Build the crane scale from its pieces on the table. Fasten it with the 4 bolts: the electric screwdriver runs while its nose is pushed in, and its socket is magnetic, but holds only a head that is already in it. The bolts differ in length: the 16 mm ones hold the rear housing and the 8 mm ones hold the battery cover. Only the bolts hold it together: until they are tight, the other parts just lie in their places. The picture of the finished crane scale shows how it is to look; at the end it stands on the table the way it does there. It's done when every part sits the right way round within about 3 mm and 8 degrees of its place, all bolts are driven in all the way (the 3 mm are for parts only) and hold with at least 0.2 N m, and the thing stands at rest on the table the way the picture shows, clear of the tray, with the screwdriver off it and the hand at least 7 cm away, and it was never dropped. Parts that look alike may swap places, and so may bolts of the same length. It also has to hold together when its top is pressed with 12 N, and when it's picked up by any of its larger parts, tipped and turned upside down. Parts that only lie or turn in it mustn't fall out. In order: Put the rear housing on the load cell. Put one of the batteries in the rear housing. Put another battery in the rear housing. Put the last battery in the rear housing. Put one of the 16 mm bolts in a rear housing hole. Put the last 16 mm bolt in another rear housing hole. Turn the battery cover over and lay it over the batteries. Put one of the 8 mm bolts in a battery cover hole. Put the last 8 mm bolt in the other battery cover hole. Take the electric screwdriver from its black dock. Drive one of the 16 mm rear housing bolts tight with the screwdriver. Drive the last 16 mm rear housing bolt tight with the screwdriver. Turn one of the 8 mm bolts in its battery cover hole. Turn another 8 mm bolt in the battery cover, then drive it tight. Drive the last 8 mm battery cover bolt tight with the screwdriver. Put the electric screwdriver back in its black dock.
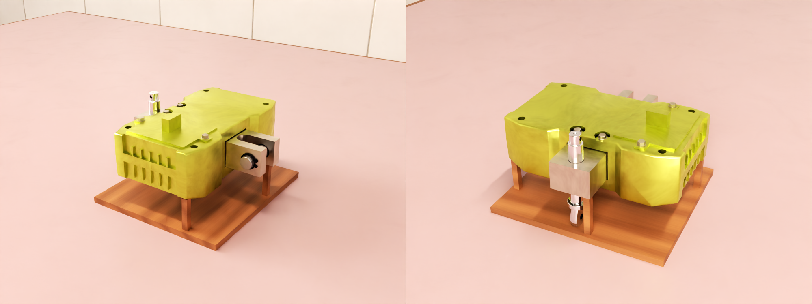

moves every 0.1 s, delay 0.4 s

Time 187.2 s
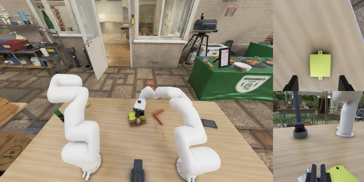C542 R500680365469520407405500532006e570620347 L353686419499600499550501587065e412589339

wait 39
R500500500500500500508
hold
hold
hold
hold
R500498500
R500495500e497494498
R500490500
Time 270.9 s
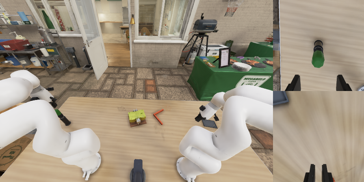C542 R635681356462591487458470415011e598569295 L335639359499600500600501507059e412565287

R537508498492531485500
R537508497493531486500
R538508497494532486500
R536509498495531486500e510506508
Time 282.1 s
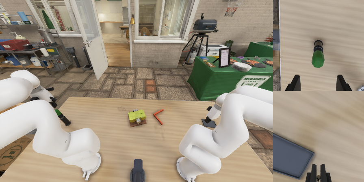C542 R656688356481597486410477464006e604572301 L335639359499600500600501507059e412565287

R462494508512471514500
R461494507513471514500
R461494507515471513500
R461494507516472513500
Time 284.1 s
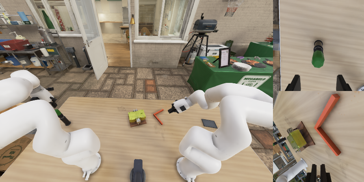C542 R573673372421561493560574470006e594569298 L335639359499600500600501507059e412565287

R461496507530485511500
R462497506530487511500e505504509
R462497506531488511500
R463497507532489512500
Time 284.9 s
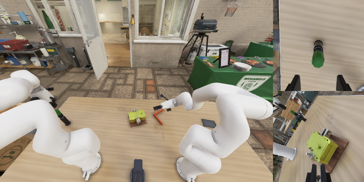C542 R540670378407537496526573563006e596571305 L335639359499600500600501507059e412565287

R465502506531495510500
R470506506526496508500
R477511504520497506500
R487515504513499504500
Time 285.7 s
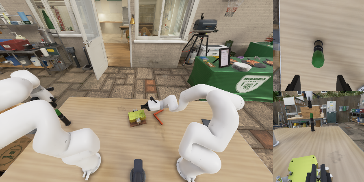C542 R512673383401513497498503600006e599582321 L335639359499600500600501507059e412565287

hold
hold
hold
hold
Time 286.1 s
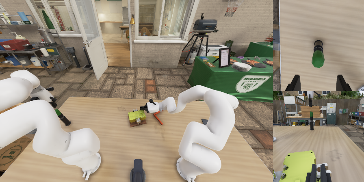C542 R511678384401512498498500600006e601586326 L335639359499600500600501507059e412565287

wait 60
R500501500
R500503500
R500504500500500501500
R500505500
R501504501
R500502501
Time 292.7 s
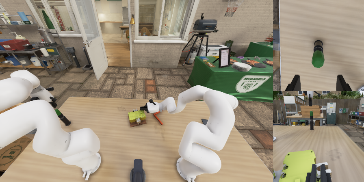C542 R511679384401513498498500600006e601587327 L335639359499600500600501507059e412565287

R500502500
hold
R500502499
R500502500
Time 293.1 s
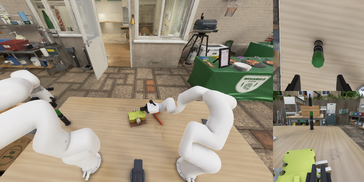C542 R511680384401512498498500600006e601588328 L335639359499600500600501507059e412565287

R500502500
hold
hold
hold
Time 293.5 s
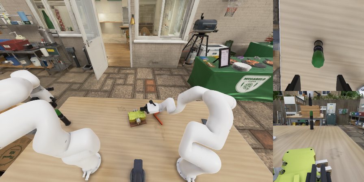C542 R511681384401512498498500600006e601589328 L335639359499600500600501507059e412565287

hold
hold
hold
hold
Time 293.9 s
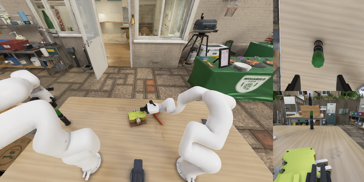C542 R511682384401512498498500600006e601589329 L335639359499600500600501507059e412565287

hold
hold
hold
hold
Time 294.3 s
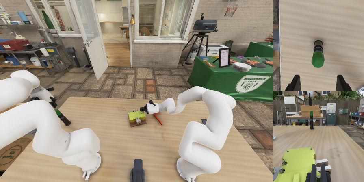C542 R511681384401512498498500600006e601589329 L335639359499600500600501507059e412565287

hold
hold
hold
hold
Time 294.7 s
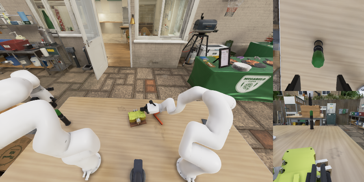C542 R511681384401512498498500600006e601589329 L335639359499600500600501507059e412565287

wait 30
R500500500500500500514
R500500500500500500508
hold
hold
hold
R500499500
R500496499
R500492499
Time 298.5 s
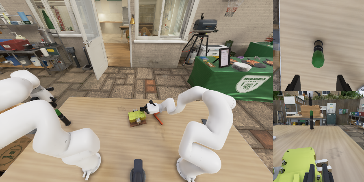C542 R511681384401512498498500600015e601589329 L335639359499600500600501507059e412565287

R500489500
R500489500
R500491500
R500495500
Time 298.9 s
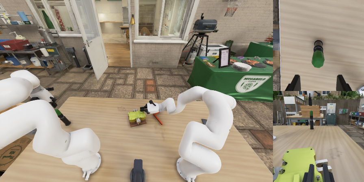C542 R511681384401512498498500600014e601589328 L335639359499600500600501507059e412565287

hold
R500499500
hold
hold
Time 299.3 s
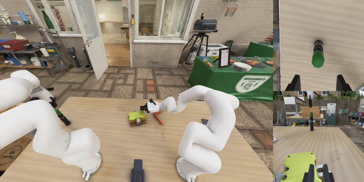C542 R511677383401512498498500600014e601586326 L335639359499600500600501507059e412565287

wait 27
L500501500500500500492
L500504501500502500500
L500508501500504500500
L499516502500508500500
L498521503500511500500
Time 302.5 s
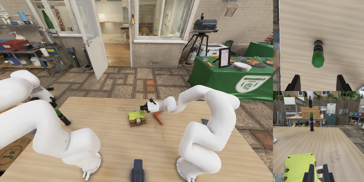C542 R511676384401512498498500600014e600585325 L335639359499600500600501507059e412565287

L499525503500511500500
L499523503500508500500
L499521501500504500500
L500518501
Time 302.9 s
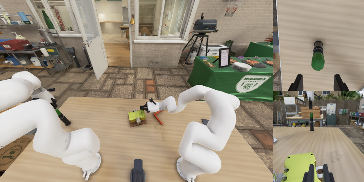C542 R511676384401512498498500600014e600585325 L334642360499600500600501501051e412565288

L500515500
L501516500
L500514500
L500513500
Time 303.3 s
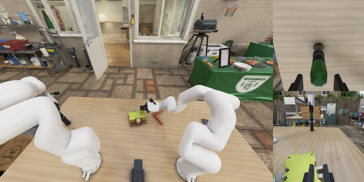C542 R511676384401512498498500600014e600585325 L334653361500600500599500488051e410566291

L500509500
L500506500
L500503500
hold
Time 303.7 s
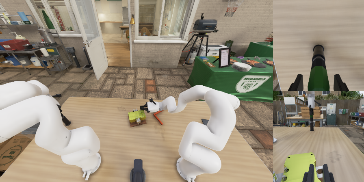C542 R511676384401512498498500600014e600585325 L334659361500600500599500488051e410566293

hold
L500499500500500500470
hold
hold
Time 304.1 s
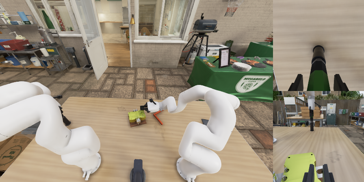C542 R511676384401512498498500600014e600585325 L334662361500600500599501489051e409566294

L500500500
hold
hold
hold
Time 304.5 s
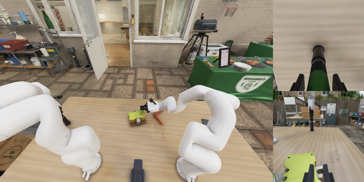C542 R511676384401512498498500600014e600585325 L334662361500600500599500489042e409566294

hold
hold
hold
hold
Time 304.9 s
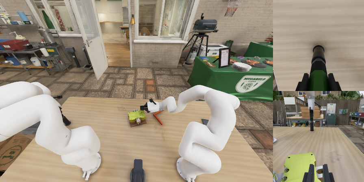C542 R511676384401512498498500600014e600585325 L334662361499600500599501489032e409566294

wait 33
R501498500 L500498500
R504495500500500498536 L500494500
R512490501500500492500 L500486500
R521486502500500485500 L501477500
R533483504501500477500 L501470500
R544484504500499471500 L501467501
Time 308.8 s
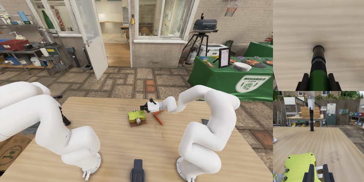C542 R511675384401512498498500600014e600585325 L334662361499600500599501489032e409566294

R549487505500499468500 L500466501
R552491503500499465500 L501466501500501500500
R551493503501499464500 L504467501500502500500
R553493505501500464500 L510470502500504500500
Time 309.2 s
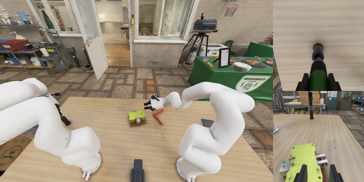C542 R522669385407537499498500600042e595575313 L335652361499600500599501489032e411565291

R553496505500500464500 L520476504500507500500
R556498505500499463500 L532481504500511500500
R550502503500499466500 L542487505500514500500
R543503503501500470500 L549490506500517500500
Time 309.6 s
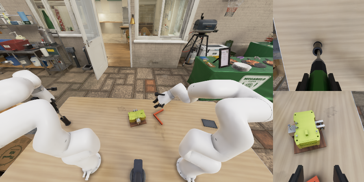C542 R545666386436577499498500600050e586567295 L336639361500600500599501487032e412565287

R532503502501499477500 L553491505500518500500
R520503501500499485500 L554493504500518500500
R510502501500500491500 L553494504500518499500
L553496504499518499500
